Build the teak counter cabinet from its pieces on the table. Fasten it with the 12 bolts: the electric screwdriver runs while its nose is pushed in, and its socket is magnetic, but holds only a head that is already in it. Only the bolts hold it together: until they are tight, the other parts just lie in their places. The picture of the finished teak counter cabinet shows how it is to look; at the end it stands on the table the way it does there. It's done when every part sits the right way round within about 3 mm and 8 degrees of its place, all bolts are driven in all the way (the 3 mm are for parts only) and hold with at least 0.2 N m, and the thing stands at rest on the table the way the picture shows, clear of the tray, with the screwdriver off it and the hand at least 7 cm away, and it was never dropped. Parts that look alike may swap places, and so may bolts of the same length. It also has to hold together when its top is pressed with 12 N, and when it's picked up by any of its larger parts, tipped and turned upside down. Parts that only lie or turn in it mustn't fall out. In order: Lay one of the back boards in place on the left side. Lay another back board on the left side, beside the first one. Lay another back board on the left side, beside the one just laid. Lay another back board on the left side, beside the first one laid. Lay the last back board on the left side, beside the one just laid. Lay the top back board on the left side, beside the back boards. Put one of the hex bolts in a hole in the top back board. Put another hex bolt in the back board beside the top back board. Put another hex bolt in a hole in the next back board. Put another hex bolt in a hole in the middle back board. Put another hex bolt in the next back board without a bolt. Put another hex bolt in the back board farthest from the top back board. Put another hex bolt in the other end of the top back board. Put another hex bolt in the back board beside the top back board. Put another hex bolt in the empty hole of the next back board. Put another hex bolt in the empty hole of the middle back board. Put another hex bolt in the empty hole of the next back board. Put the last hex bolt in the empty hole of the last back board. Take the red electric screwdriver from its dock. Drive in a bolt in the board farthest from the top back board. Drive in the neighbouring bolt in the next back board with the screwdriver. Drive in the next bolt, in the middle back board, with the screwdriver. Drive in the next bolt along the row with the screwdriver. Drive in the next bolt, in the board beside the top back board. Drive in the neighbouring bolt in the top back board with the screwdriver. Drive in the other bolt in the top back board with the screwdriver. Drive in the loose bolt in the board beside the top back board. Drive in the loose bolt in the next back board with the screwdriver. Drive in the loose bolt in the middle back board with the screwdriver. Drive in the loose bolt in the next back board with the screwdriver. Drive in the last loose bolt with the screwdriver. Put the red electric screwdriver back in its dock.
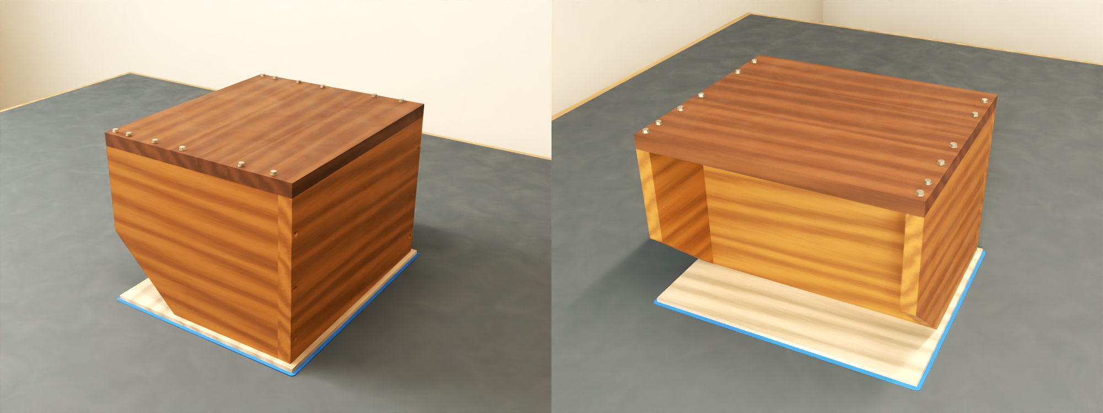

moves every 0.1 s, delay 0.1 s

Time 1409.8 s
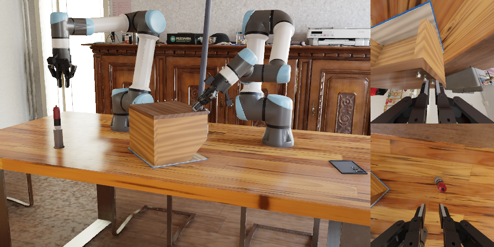C513 R366556669500600500403500524027 L512572622428568489516500401010

hold
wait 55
L500495500
L500486500
L501476500
L503467499500500499500
